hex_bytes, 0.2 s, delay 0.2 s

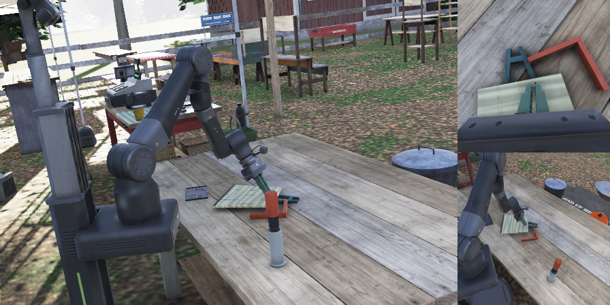R 68 687 1838, 42 88 -21, -46 0 -89, 6. Base. Camera 740, -3 27 96, 99 11 0

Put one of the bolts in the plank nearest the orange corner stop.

80C807831800800800F32800800800
